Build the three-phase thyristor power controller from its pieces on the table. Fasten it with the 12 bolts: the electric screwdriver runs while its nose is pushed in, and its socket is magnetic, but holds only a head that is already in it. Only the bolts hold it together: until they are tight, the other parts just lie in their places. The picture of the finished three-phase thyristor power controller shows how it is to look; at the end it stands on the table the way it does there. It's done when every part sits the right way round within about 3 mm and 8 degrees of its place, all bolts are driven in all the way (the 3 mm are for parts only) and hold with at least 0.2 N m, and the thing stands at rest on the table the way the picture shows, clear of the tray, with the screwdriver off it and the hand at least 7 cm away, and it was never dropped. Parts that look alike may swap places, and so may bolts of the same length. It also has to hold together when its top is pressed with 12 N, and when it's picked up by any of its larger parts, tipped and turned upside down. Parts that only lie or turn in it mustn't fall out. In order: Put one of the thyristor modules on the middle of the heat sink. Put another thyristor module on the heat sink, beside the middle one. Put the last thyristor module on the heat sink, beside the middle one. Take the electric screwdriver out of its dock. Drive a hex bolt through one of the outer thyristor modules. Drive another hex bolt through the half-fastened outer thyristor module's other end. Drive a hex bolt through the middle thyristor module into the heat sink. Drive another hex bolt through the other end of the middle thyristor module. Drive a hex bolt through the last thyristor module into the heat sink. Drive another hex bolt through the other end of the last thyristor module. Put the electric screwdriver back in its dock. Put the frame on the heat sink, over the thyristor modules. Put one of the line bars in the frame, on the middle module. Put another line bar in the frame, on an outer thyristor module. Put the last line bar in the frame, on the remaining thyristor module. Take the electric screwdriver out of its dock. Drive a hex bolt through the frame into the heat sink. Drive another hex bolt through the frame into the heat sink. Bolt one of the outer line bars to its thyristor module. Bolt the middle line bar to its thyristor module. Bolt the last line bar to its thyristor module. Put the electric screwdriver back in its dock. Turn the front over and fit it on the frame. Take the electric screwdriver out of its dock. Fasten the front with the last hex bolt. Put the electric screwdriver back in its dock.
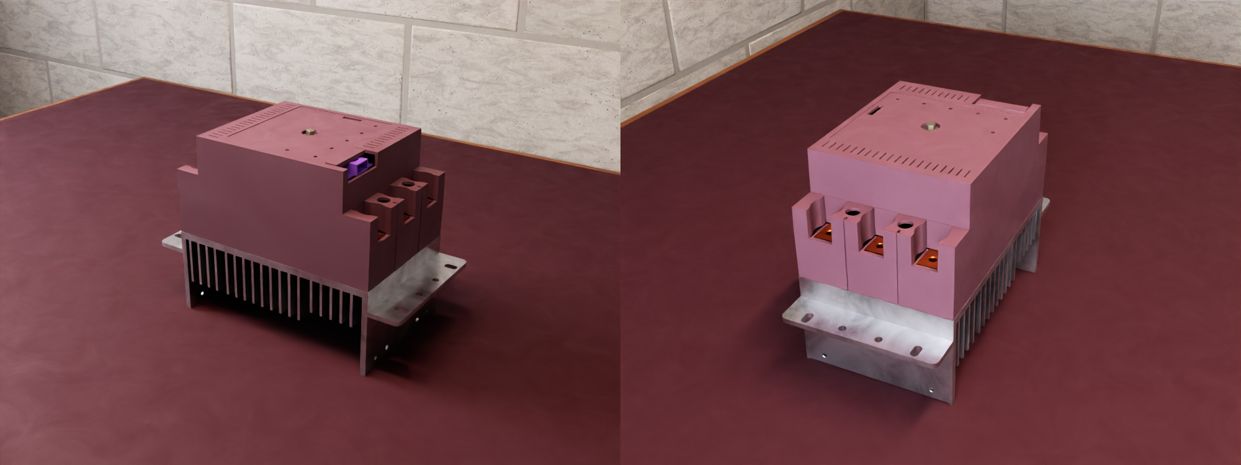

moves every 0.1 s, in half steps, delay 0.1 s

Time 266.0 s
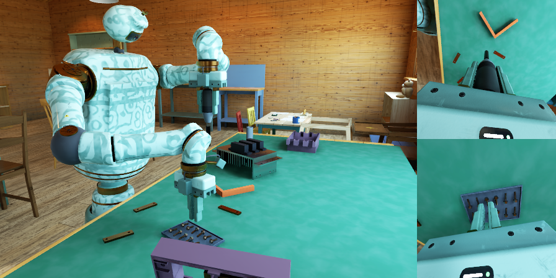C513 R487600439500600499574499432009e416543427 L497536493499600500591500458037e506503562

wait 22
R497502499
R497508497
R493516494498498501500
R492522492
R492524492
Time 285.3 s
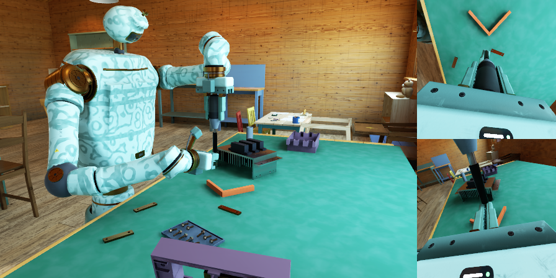C513 R503571490557518580582499442004e400571443 L503540489500600499584500446037e505505559

L498498501498540501500
L498496501497548499500
L498496501499550498500
L498498501500544500500
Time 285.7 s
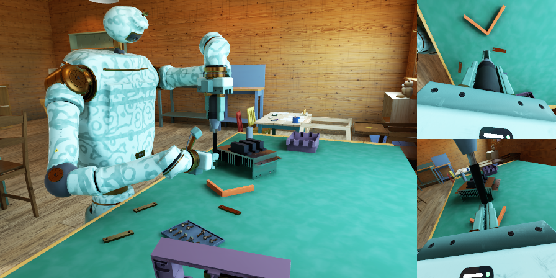C513 R503571490557518580582499442004e400571443 L503540489499600499567500426037e505507559

L498498501500530500500
L500498500500518500500
hold
hold
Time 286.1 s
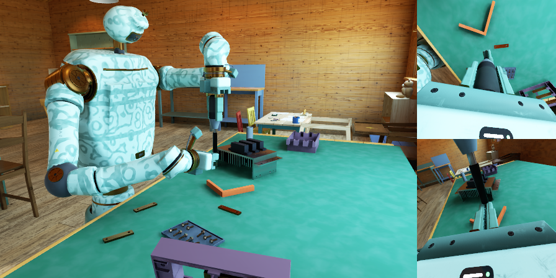C513 R503571490557518580582499442004e400571443 L503540489499600500547500412037e505509558

hold
hold
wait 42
R498498501500500500514
R498498501500500500510
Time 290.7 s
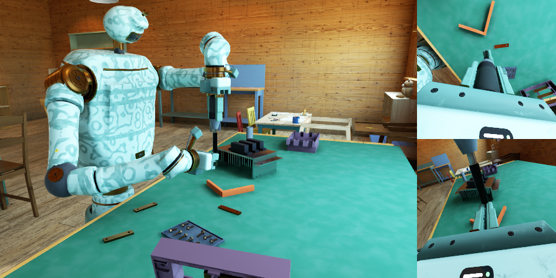C513 R503571490557518580582499442004e400571443 L503540489499600500546500411037e505509558

hold
hold
hold
R497498497
R493498490
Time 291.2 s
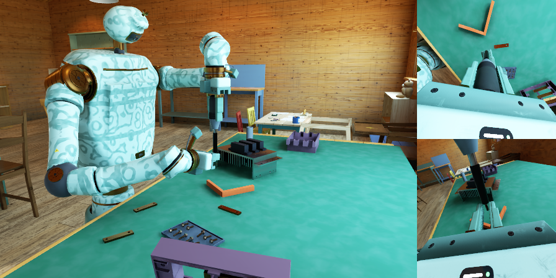C513 R503571490557518580582499442014e400571443 L503540489499600499546500411037e505509558

R488500477495500504500 L498496501
R482506464489502511500
R480516452482502519500 L499496509
R480526443474502526496 L501496522
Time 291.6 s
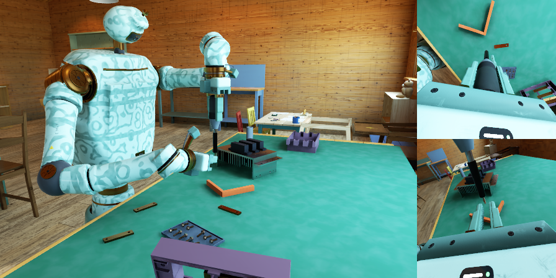C513 R500572483556526578581501441014e398568440 L503540489499600499546500411037e505509558

R483534435470502532500 L508496540
R482540434466504537500 L514494559e530484561
R482540432463506535500 L517494575
R479540431463506535500 L519492585
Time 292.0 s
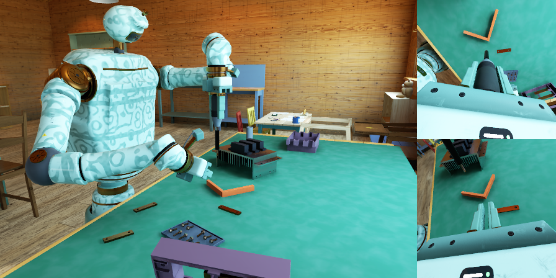C513 R496580469548557567578507438009e397557430 L505540500500600499546499411037e510508567

R478540429463508535500 L519496590
R477538427463510535500 L522496591
R477536427462510534500 L519498590
R479534426460510534500 L516496589
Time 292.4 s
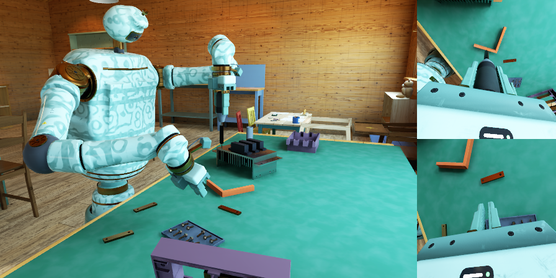C513 R491589453532583545571510431009e400547425 L510540519500600499546499411037e516507586

R479532426460510533500 L517496591e505488593
R479532426460510533500 L521496595
R480530433462510529500 L521498595
R481524441466508523500 L522502593
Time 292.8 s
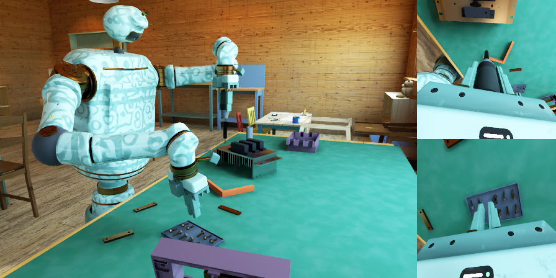C513 R486597436511598516564505423009e407542423 L515540539500600499546499411037e518506606

R486516458475506517500 L521506589
R492510475485504511500 L517512586
R498504490492502506500 L518516582
R498502496 L519516575
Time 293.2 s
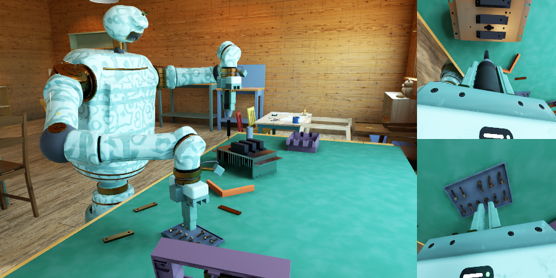C513 R484600427500600500560500420009e411541424 L520543558499600499546499411037e514509626

L516518558e477524549
L510520539
L505516522
L501510508
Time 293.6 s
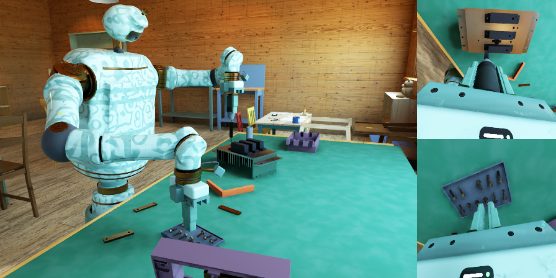C513 R484600427499600499560499420009e412541424 L523547570499600499546500411037e510514637

L500504500
hold
hold
L498496501
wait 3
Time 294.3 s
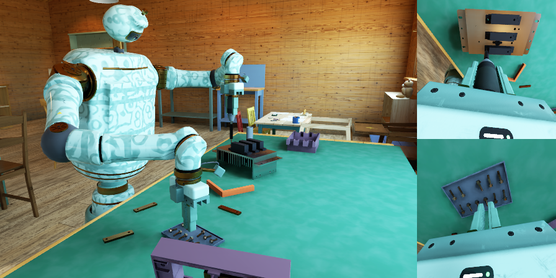C513 R484600427499600499560500420009e412541424 L523549570499600499546500411037e509515638

hold
hold
hold
hold
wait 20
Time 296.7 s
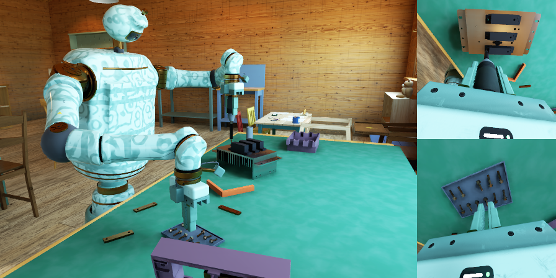C513 R484600427499600499560500420009e412541424 L523549570499600499546500411037e509515638

hold
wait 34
R498500501 L500500500
R496506500500498500500 L500502500
R495514498 L500508500
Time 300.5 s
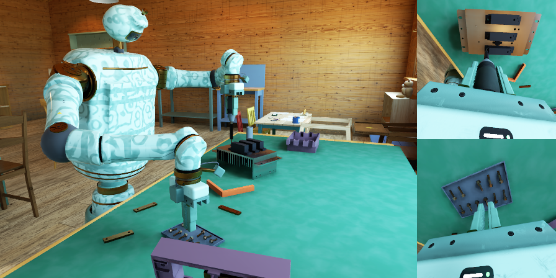C513 R484601427499600499560500420009e412541424 L523549570499600499546500411037e509515638

R492520497 L500512500
R492522497502498499500 L500512500
R494522496 L500512500
R495520498 L500510500
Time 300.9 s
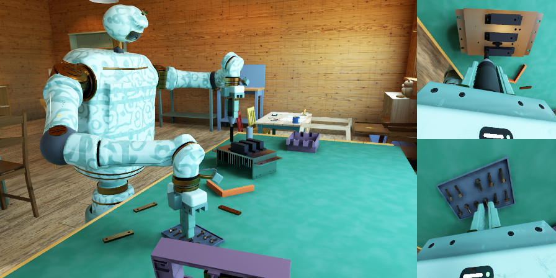C513 R482605426500600500561500421009e410542425 L523552570499600499546500411037e509517638

R498516501 L500506500
R498510501 L498504501
R498506501
R500504500
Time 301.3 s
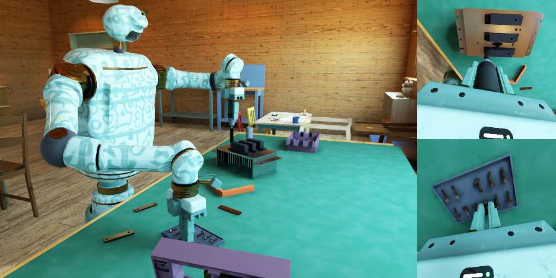C513 R482609426500600500561500421009e410544426 L524553570500600499546500411037e509518638

hold
hold
R498498501500500500491
hold
hold
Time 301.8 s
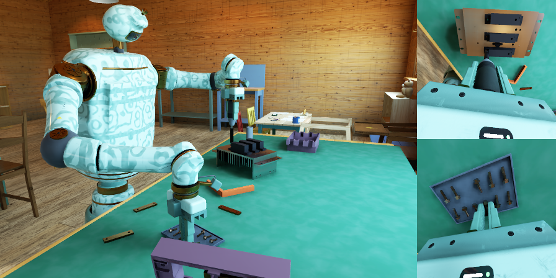C513 R482609426500600500561500421009e410544426 L524553570500600499546500411037e509518638

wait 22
L498500501
hold
L496500502
hold
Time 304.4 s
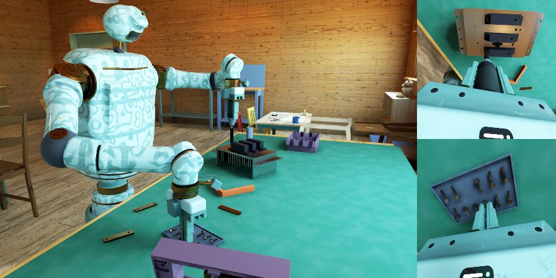C513 R482609426500600500561500421004e410544426 L524553570500600499546500411037e509518638

L496500502500500500500
hold
L501498502
L501500502
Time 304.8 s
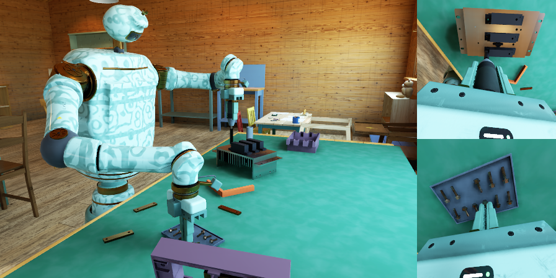C513 R482609426500600500561500421004e410544426 L523554570500600499546499411037e509518639

L500500500
hold
hold
hold
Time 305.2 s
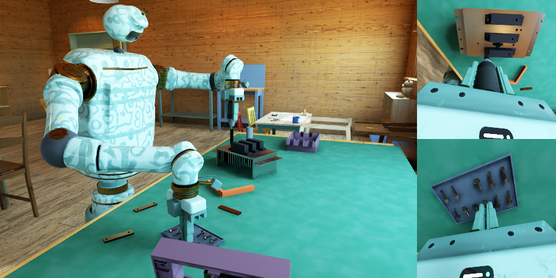C513 R482609426500600500561500421004e410544426 L523554570500600499546499411037e509518639

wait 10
L500498500
L500504500
L498508501
L498510501
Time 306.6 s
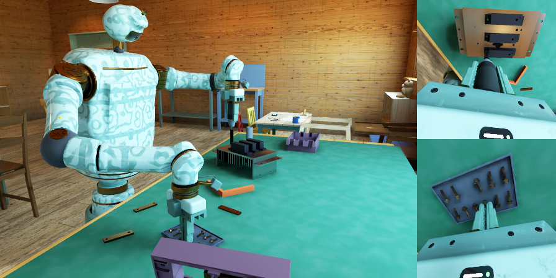C513 R482609426500600500561500421004e410544426 L524555570500600499546500411037e509519638

L498510501
L498508501
L500510500
L500510500
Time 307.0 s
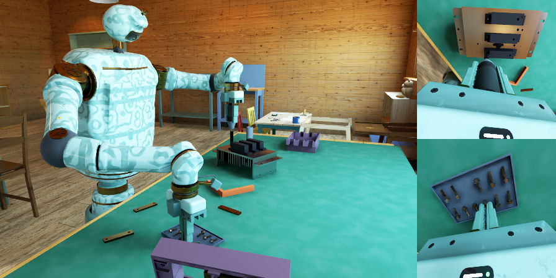C513 R482609426500600500561500421004e410544426 L523557570500600499546499411037e508520639

hold
L500508500
hold
hold
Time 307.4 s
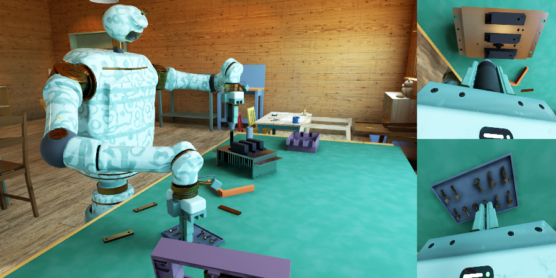C513 R482609426500600500561500421004e410544426 L523558570500600499546500411037e508520639

L500508500
L500510500
hold
hold
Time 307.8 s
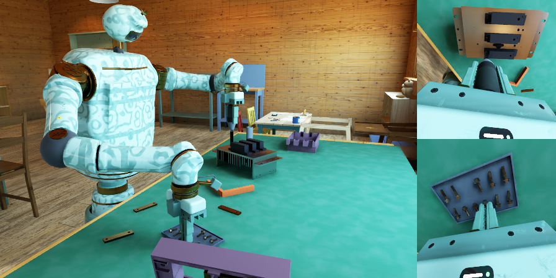C513 R482609426500600500561500421004e410544426 L523558570500600499546500411037e508521638

hold
hold
hold
L500510500
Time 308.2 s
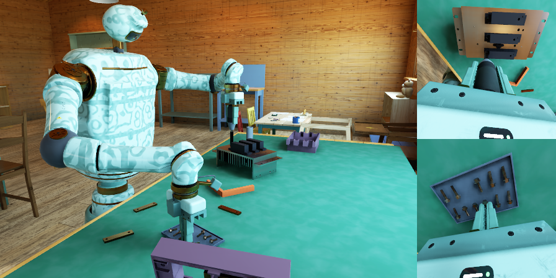C513 R482609426500600500561500421004e410544426 L523558570500600499546500411037e508521638

hold
hold
hold
hold
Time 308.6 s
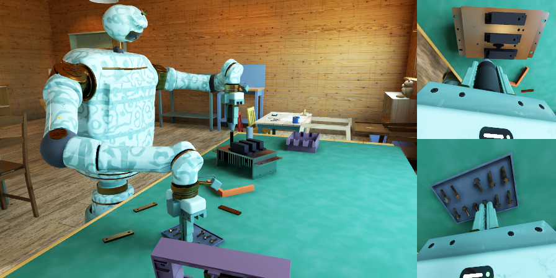C513 R482609426500600500561500421004e410544426 L523558570500600500546500411037e508521638

hold
L501510502
hold
hold
